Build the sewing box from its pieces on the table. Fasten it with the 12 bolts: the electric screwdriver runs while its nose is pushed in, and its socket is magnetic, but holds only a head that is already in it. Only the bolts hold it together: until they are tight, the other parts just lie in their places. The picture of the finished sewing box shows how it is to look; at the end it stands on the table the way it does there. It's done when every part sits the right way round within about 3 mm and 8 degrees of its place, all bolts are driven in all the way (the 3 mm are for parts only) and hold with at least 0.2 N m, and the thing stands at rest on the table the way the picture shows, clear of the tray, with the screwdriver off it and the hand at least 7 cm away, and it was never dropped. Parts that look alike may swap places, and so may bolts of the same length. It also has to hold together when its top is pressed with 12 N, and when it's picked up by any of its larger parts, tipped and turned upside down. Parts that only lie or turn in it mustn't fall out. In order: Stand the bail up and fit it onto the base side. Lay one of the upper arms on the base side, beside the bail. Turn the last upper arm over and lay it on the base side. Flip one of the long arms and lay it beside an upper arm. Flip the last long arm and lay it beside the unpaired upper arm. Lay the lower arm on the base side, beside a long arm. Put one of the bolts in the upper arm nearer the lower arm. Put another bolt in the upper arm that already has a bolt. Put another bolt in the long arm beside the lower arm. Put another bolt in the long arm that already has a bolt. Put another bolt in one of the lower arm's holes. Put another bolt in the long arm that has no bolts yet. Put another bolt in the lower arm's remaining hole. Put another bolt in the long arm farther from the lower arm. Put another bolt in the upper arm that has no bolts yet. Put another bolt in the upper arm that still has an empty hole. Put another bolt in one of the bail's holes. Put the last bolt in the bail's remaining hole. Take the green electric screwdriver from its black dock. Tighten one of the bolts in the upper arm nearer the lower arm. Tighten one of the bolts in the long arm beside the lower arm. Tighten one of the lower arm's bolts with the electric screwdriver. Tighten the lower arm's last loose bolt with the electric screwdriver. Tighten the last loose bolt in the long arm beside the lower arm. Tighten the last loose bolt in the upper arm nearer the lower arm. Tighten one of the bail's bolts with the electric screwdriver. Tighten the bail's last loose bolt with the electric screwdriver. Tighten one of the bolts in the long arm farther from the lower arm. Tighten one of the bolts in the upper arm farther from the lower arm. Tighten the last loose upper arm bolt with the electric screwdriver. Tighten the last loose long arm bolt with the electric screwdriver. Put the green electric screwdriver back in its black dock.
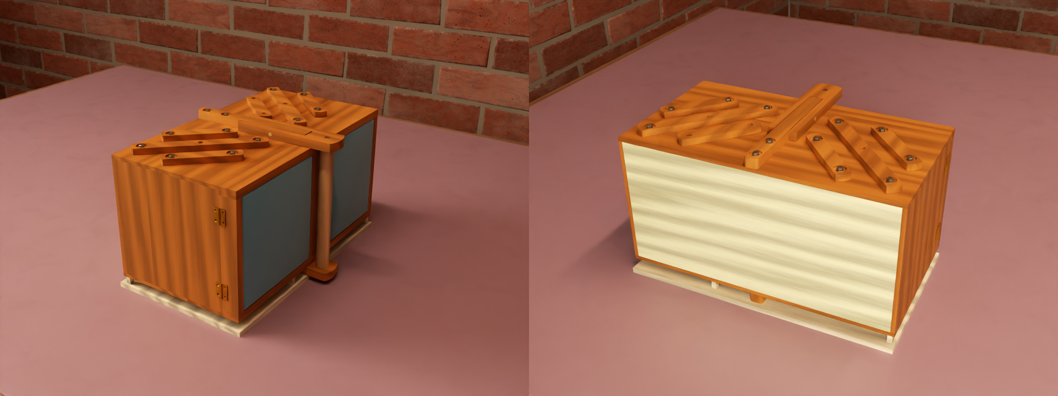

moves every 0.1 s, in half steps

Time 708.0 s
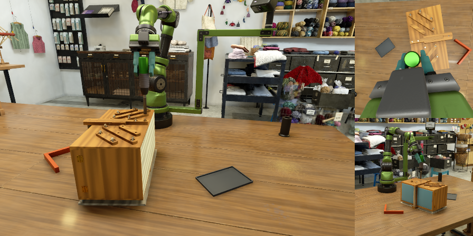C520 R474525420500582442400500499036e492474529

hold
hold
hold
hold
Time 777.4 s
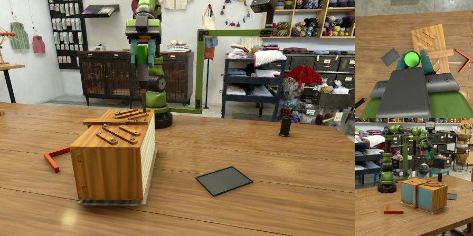C520 R477516400500582443400501501036e474471510

R501518502
R501520502
R498514501
R500508500
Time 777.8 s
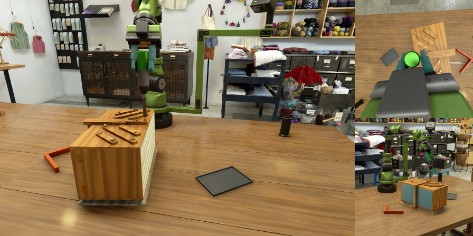C520 R477520400500582443400501501036e474471510

R500508500
hold
R499502498
R499502498
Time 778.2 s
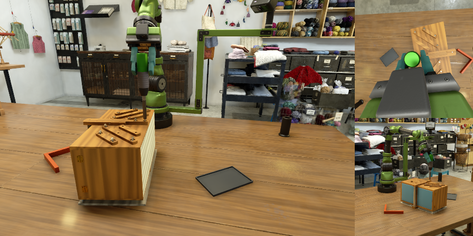C520 R477521400500582443400501501036e474471510

R501502497
R501506497500502500500
R500508500
R500510500
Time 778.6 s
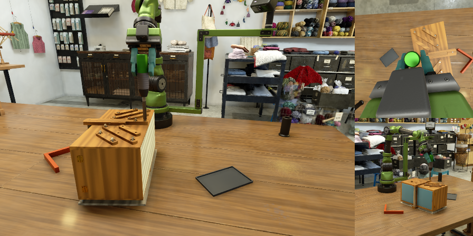C520 R477522400500582443400501502036e473471509

R498508501
R500508500
R500510500
hold
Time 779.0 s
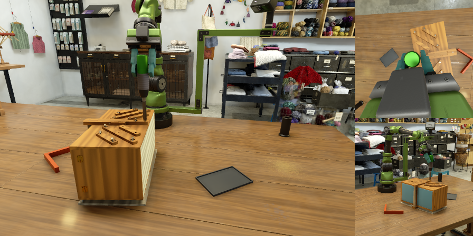C520 R477523400500582443400501502036e473471510

hold
hold
hold
hold
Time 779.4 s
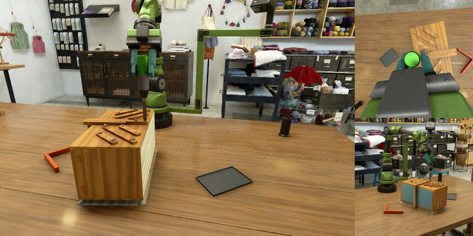C520 R477523400500582443400501502036e474471510

hold
hold
hold
hold
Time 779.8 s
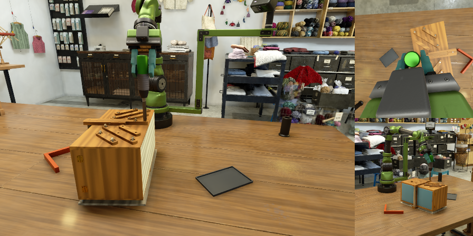C520 R477523400500582443400501502036e474471510

hold
R500508500
hold
hold
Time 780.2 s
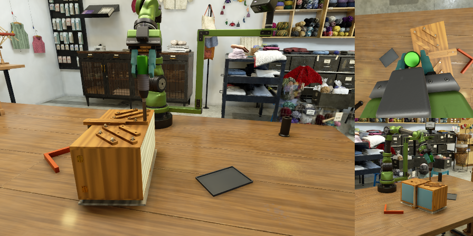C520 R477523400500582443400501502036e474471510

R500508500
hold
R500510500
hold
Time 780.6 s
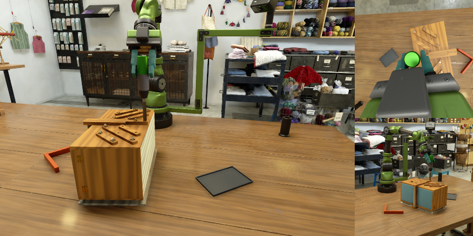C520 R477523400500582443400501502036e474471510

hold
hold
hold
hold
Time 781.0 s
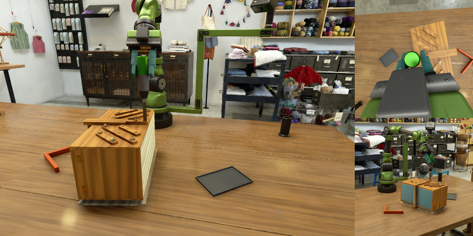C520 R477523400500582443400501502036e474471510

hold
hold
hold
hold
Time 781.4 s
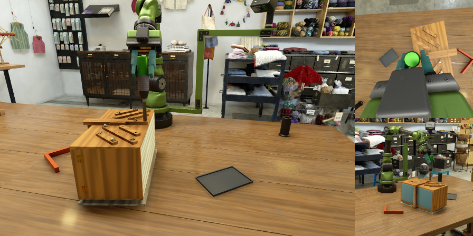C520 R477523400500582443400501502036e474471510

R498510501
hold
R500510500
R500510500
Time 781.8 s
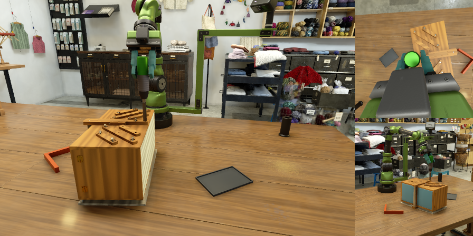C520 R477524400500582443400501502036e474471510

hold
hold
hold
R500510500
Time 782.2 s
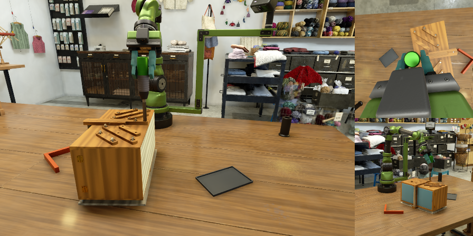C520 R477524400500582443400501502036e474471510

hold
hold
hold
hold
